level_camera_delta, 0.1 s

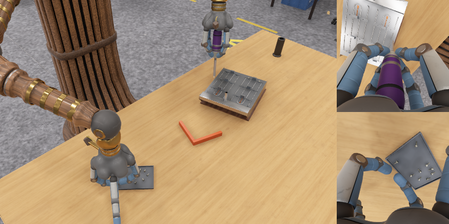R -169 837 553, -1 100 0, 99 1 14, 13, tips 0 -16 163, 145 0 159, 0 16 162, -146 0 157. L 208 665 1109, 2 97 -23, -84 -11 -52, 20, tips 0 21 177, 23 1 178, 1 -19 177, -17 0 178. Base. Camera 1630, 0 68 74, 100 0 0

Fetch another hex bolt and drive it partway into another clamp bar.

R500500500500500500501t500501500i502500498m500500500r500500500 L537499533511498501485t503482490i463504473m503522486r516498491 B500500500
